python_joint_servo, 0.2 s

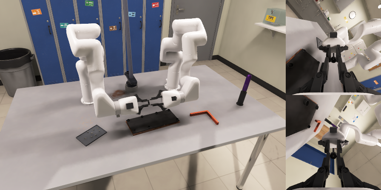R joints 17 20 -10 139 98 90 -104, 430 -40 161, 0 100 0, -57 0 82, 16. L joints 21 21 -12 138 102 90 -104, 430 22 160, 0 -100 0, -57 0 82, 24. Camera 1318 -363 816, -80 28 -54, 32 95 2
right.servo_j([0.299, 0.356, -0.174, 2.427, 1.713, 1.574, -1.814])
right.gripper.move(0.016)
left.servo_j([0.374, 0.368, -0.203, 2.414, 1.773, 1.578, -1.809])
left.gripper.move(0.024)

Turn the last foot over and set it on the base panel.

right.gripper.move(0.006)
left.servo_j([0.376, 0.368, -0.201, 2.413, 1.777, 1.575, -1.809])
